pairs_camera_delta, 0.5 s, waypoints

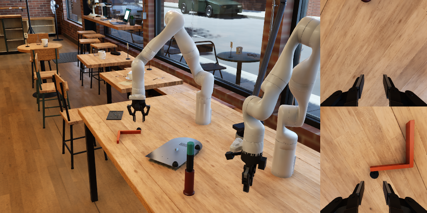R -123 68 1899, 0 94 35, -100 -2 4, 42. L 335 293 1245, -1 93 35, 49 -31 82, 42. Camera 1576, 0 -94 -35

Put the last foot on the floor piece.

R: position x=-4 y=+12 z=+7 rotation rx=-0.1 ry=-7.0 rz=-2.7 | L: position x=+97 y=+26 z=-62 rotation rx=+0.0 ry=-8.3 rz=-3.4 grip=+1
